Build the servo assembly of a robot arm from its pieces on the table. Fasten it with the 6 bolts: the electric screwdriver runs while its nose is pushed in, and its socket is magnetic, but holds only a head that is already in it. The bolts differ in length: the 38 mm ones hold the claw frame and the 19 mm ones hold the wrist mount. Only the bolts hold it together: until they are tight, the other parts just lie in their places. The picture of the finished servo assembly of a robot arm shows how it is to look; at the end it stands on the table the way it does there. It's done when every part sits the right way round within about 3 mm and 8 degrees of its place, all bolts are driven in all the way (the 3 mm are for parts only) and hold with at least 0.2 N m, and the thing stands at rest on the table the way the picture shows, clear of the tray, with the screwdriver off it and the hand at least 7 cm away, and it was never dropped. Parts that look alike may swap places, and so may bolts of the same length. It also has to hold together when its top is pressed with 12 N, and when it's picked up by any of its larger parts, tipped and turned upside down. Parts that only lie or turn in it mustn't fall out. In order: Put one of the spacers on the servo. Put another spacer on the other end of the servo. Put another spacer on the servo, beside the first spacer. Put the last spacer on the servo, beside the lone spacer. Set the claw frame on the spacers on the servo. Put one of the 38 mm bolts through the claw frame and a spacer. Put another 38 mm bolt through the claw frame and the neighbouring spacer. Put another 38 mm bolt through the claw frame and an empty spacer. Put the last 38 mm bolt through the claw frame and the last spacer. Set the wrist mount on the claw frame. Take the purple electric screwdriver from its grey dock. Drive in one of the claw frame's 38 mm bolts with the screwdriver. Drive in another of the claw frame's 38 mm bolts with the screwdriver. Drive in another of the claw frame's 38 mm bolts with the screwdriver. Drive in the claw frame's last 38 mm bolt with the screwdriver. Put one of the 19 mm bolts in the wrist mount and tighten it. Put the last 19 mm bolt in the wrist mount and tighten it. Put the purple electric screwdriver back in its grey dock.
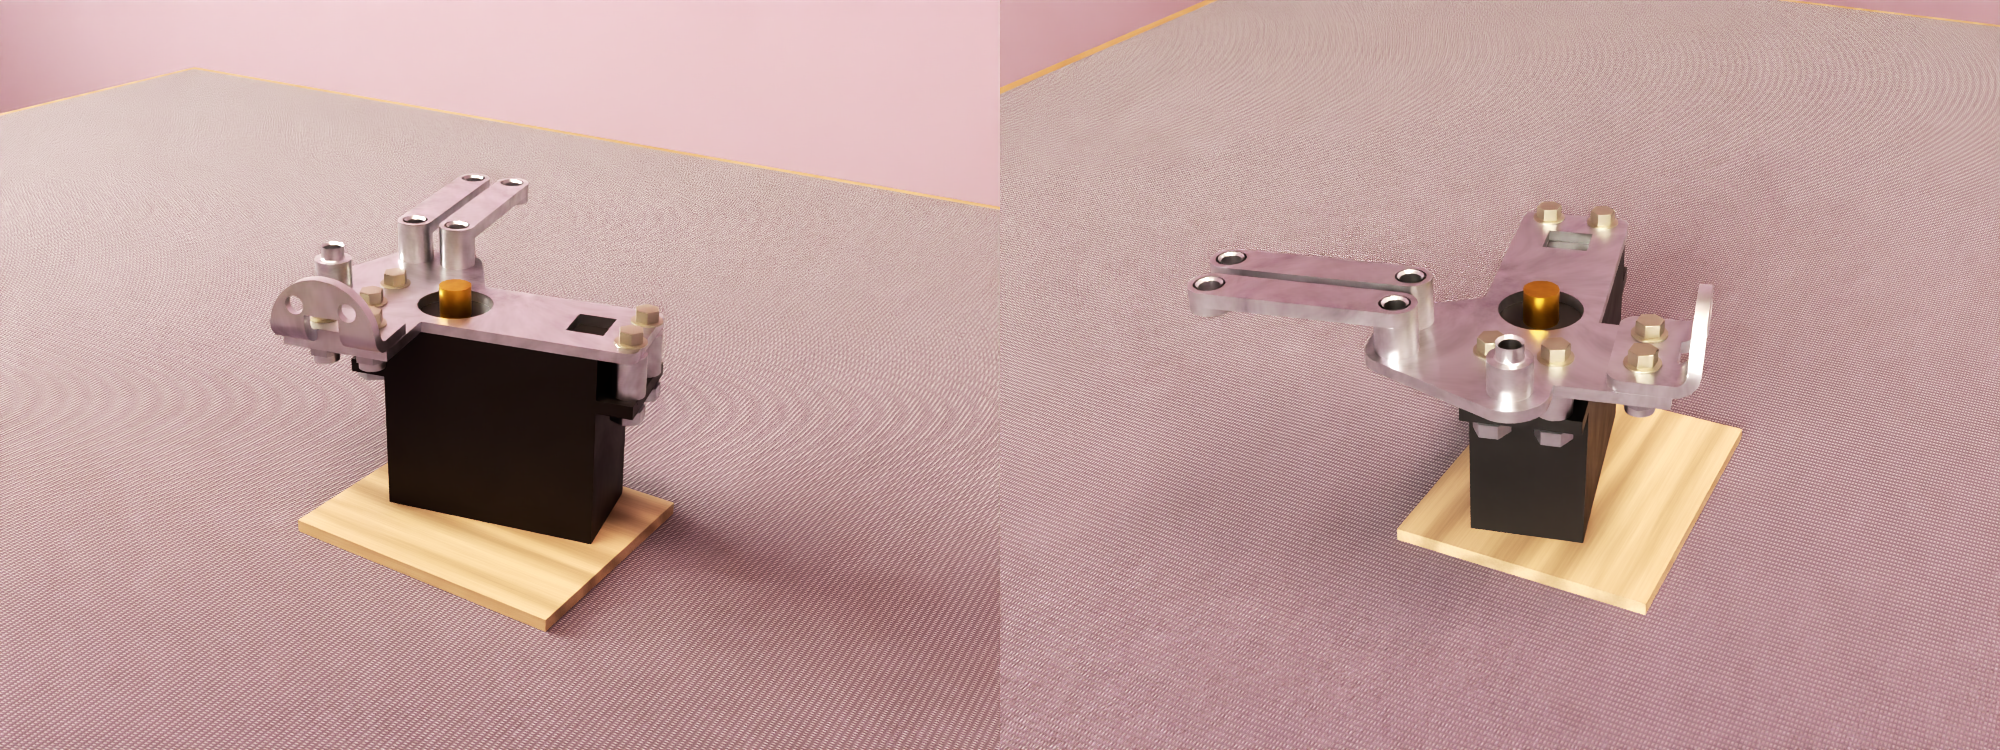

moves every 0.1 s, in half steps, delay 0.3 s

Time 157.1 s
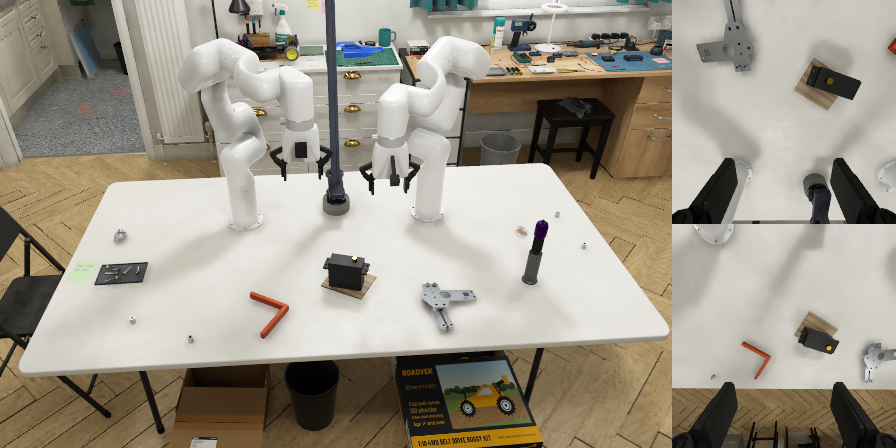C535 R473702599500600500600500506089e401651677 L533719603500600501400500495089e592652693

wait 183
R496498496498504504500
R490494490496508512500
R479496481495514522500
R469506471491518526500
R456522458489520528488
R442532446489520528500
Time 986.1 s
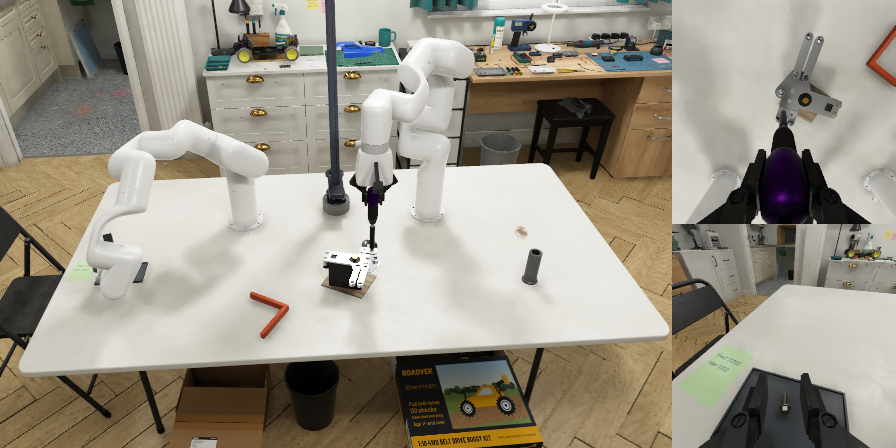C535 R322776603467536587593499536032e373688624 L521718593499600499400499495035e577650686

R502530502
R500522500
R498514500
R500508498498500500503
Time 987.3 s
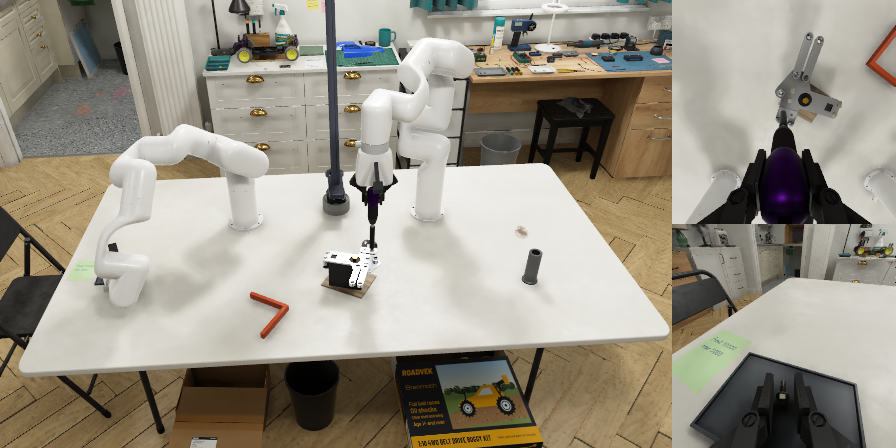C535 R323785604463536586592499540020e372691622 L521718593499600499400499495035e577650686

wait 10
R500500500500502500500
R498498500500508500500
R498498500500510500500
hold
hold
R500500500500500500480
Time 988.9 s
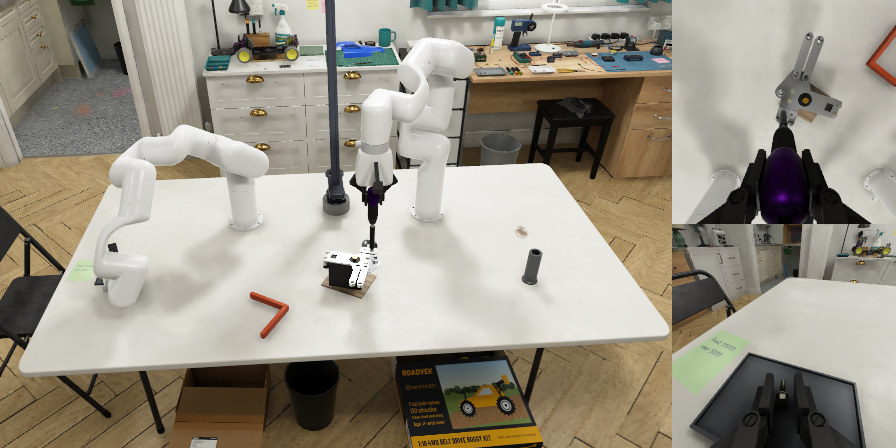C535 R323785604466536587593499536020e372693621 L521718593499600499400499495035e577650686

hold
hold
hold
hold
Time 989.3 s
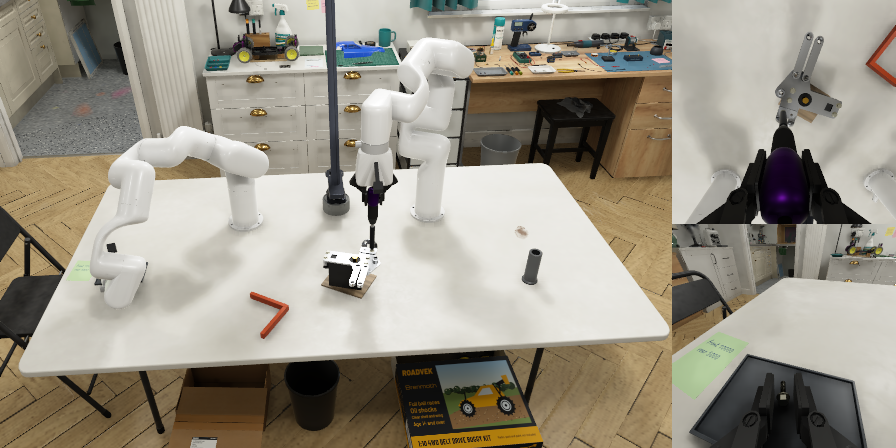C535 R323785604467536587593499536014e372693621 L521718593499600499400499495035e577650686

hold
hold
hold
hold
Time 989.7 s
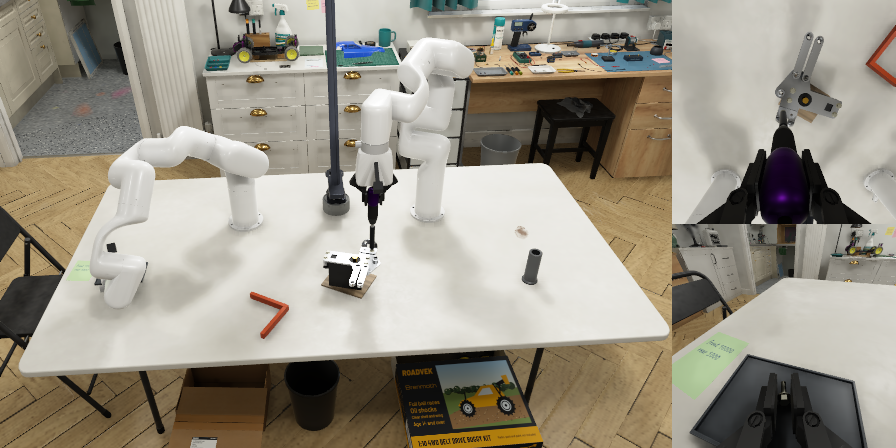C535 R323785604467536587593499536014e372693621 L521718593499600499400499495035e577650686

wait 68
R500496500 L500494502500498500500
R502480500 L502476506500492500500
R506462498500498498500 L503454516500484500500
R520456493497494486500 L505444536500474500500
R536462491495492472500e505456530 L510450556502468500500
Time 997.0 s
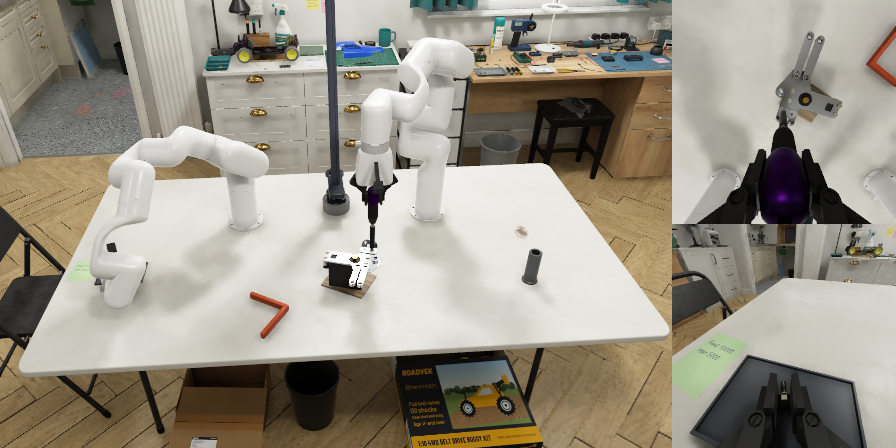C535 R323783604467536587593499536013e372692622 L521717594499600499400499492035e577650686

R550468488493492466500 L515470572502466500500
R560470486493490466500 L517494581502464500500
R577474481493488466500 L515520586502464500500
R586476485493488466500 L517540581502466500500
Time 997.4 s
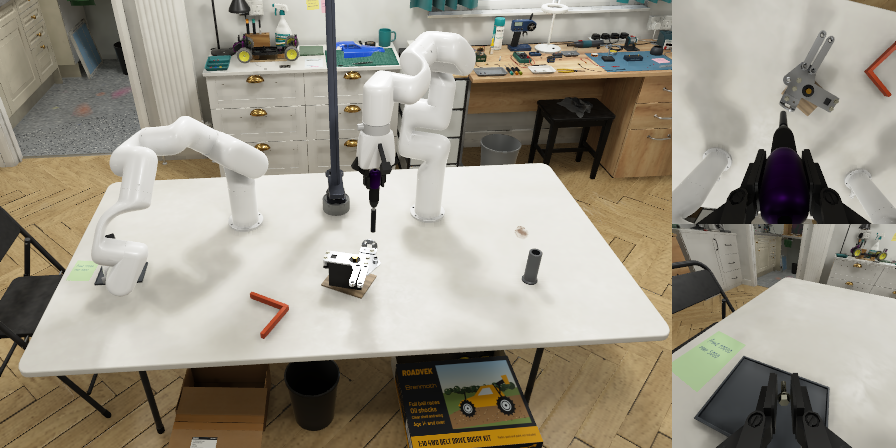C535 R329775602469544584590485541013e374682627 L524707604499600499404499471035e581651696

R590476485491488468500e519460531 L515558574502468500500
R594476485491488470500 L512572562502470500500
R600480486493488472500 L512582546500474500500
R603482482493486474500 L509584532500478500500
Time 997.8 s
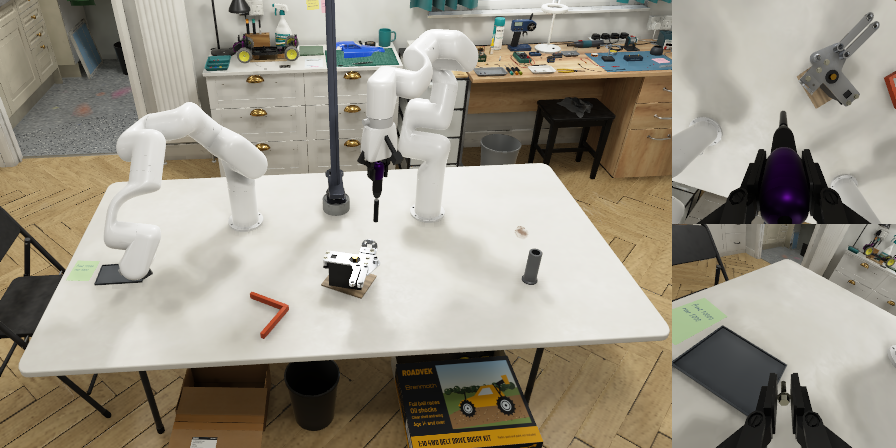C535 R347769599473556578580467551013e379673633 L527715622499600500415499447035e586656711

R599486480493488476500e521478515 L505568520500484500500
R595488481491490476500 L500548512500490500500
R598488484493488478500 L498524506
R603486484493488478500
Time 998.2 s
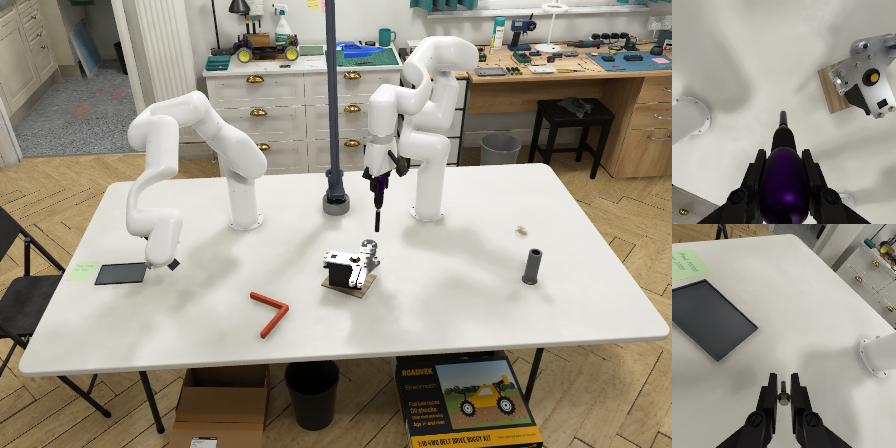C535 R368765595477565572566456561013e385667637 L529732629500600500425500434035e588660718

R604484486493486478500e522484511
R594484487491488480500 L500498500
R596484487491488480500
R598484490493488482500e518490507
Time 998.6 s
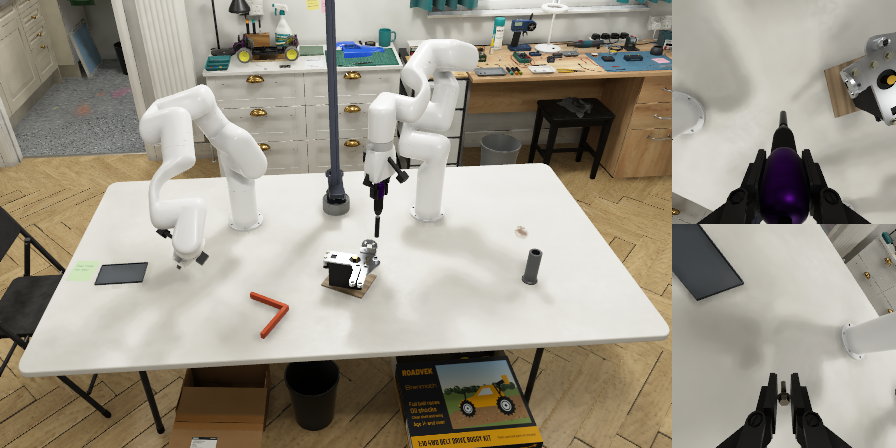C535 R390762592481572567552450569013e390663640 L529736630499600500426500432035e588660718

R600484492493486482500
R602486492491486482500
R600488494491486482500
R604490496491486482500e514496501
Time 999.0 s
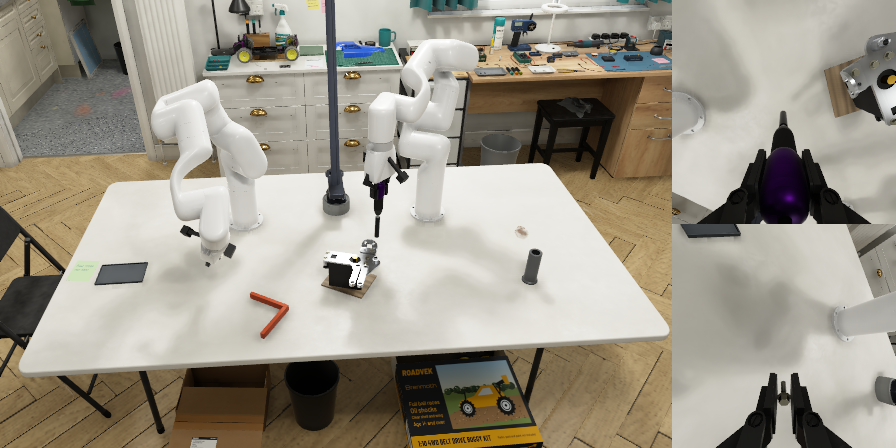C535 R411759590484578561538448577013e395661641 L529736630499600500426500432035e588660718

R604488498491486482500
R604488500491484482500
R604488504489484482500e516496499
R604490506489484484500
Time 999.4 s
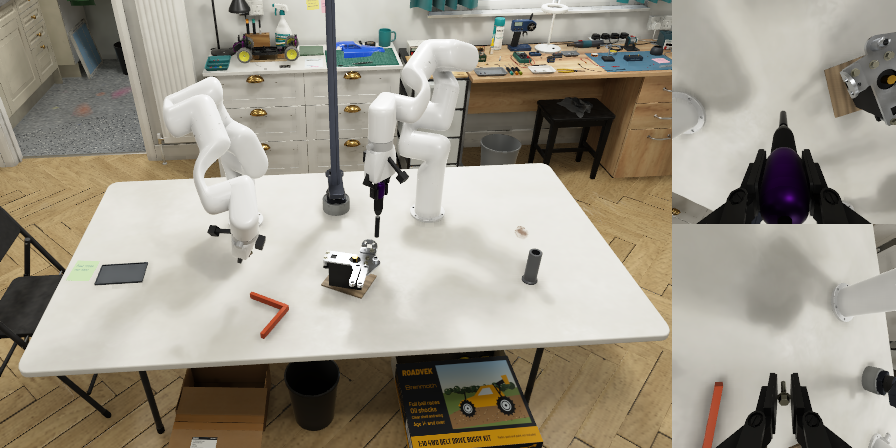C535 R433757589488583554523449583013e399659642 L529736630499600500426500432035e588660718

R600490504489484484500
R600488502489482482500e512504490
R600488502489482482500
R604488504487480484500
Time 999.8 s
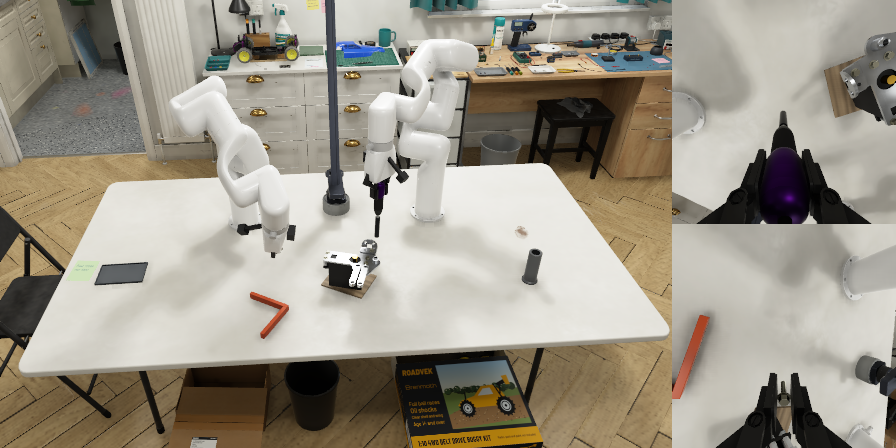C535 R455754590492588546506454589013e403659641 L529736630499600500426500432035e588660718

R606492506485480485500e517510479
R606500506485478483500
R602504504485476483500
R598502506483474483500
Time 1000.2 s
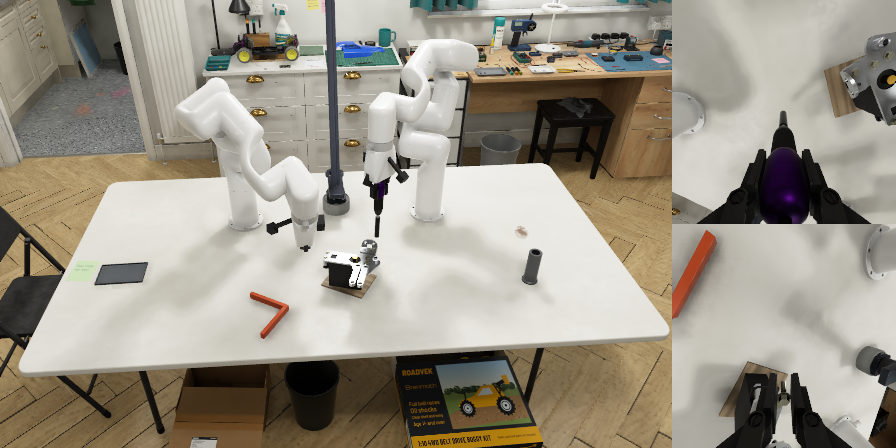C535 R477752591496593538488462592013e406661637 L529736630499600500426500432035e588660718

R590502507481474483500e522508487
R584502507479472483500
R572504507479472485500
R558506504479474485500e512504496
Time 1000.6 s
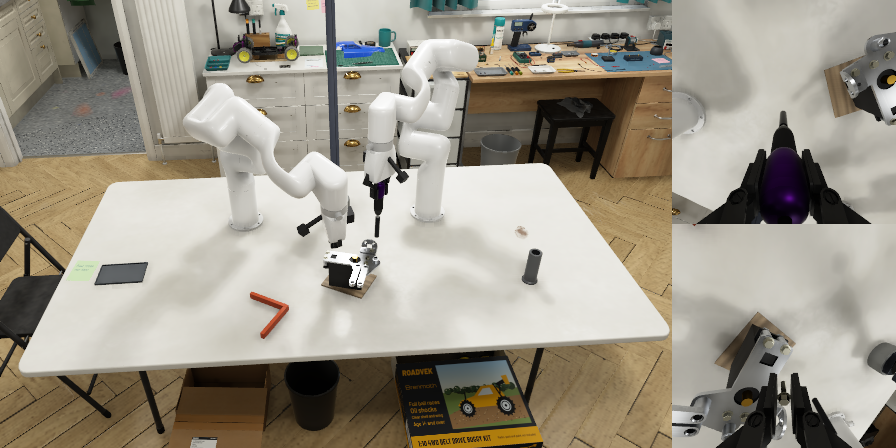C535 R498753592502596527466475591013e411664632 L529736630499600500426500432035e588660718

R542514500482476487500
R530518501486480491500
R514512501492490494500
hold
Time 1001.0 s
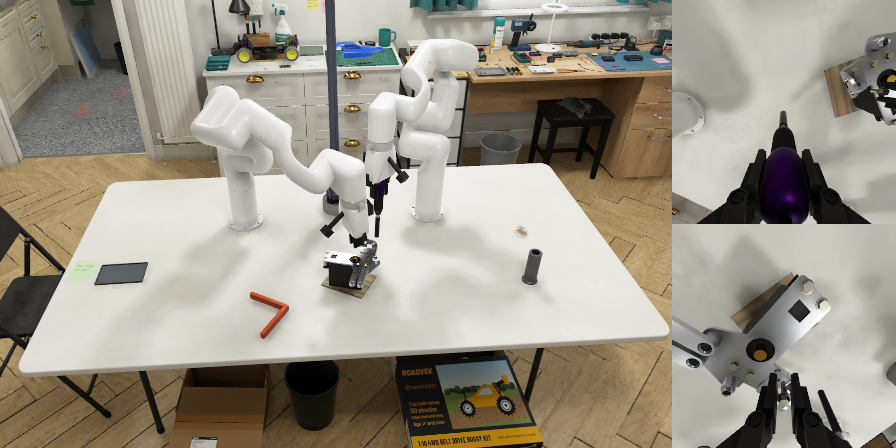C535 R511755593508599514447492584013e415665630 L529736630499600500426500432035e588660718

R498500496
hold
R500500500
hold
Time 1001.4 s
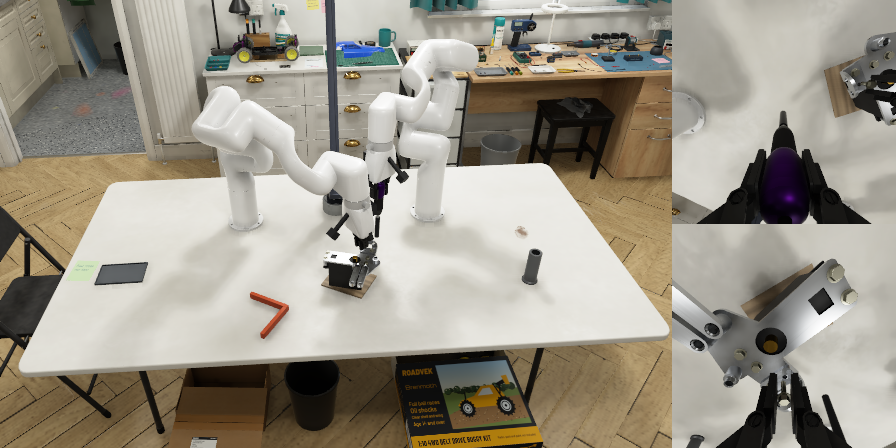C535 R513756593510599511443496582013e415665630 L529736630499600500426500432035e588660718

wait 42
R498502502
R496504502
R498504502
R500504500
R500504500
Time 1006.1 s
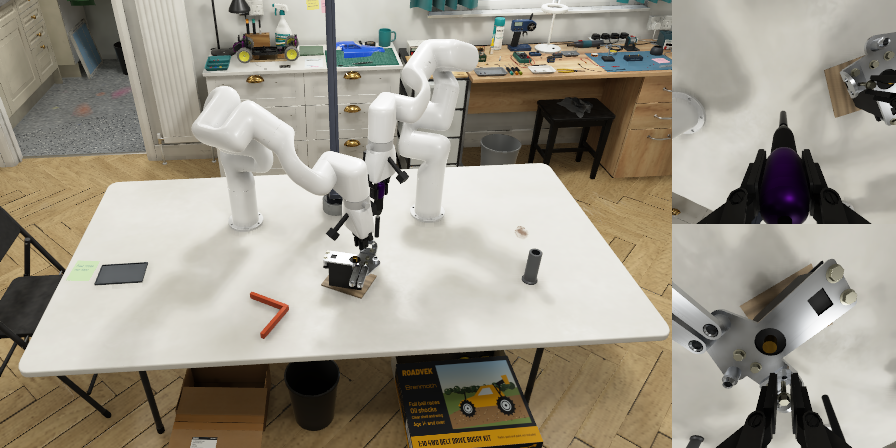C535 R512757594510599511443496582013e415665630 L529736630499600500426500432035e588660718

R500504500
R500504500
hold
R498502500
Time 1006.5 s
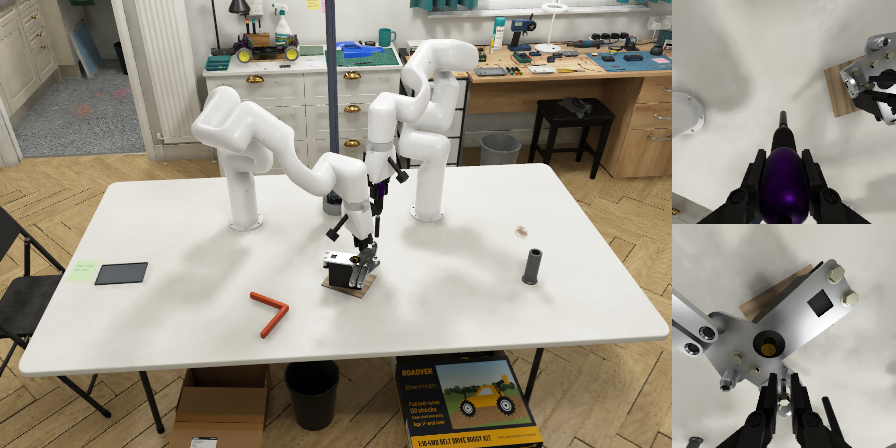C535 R512757594510599511443496582013e415665630 L529736630499600500426500432035e588660718

R498502502
R500502502
R500502502
R500504500
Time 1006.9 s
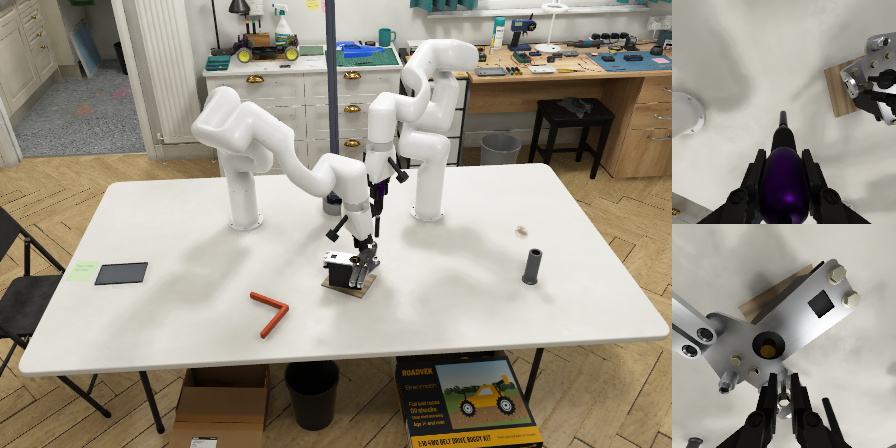C535 R512758594510599511443496582013e415665630 L529736630499600500426500432035e588660718

hold
R500504500
R500504500
R500506500
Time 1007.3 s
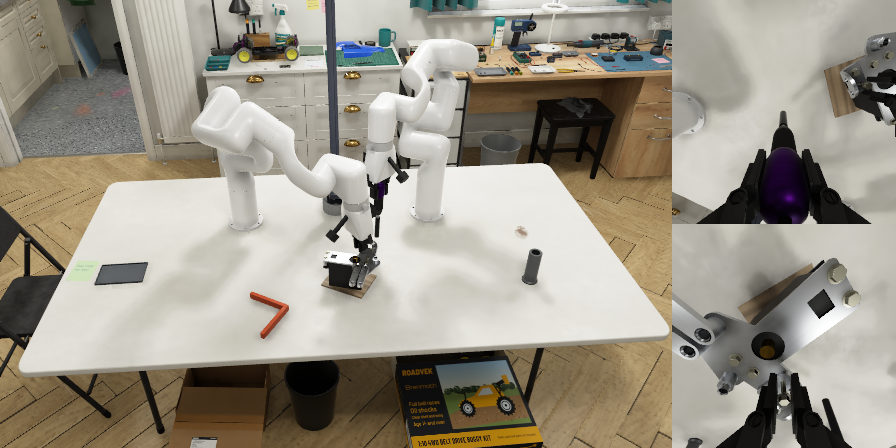C535 R512759594510599511443496582013e415665630 L529736630499600500426500432035e588660718

R502506500
R502506500
R500506500
R500506500
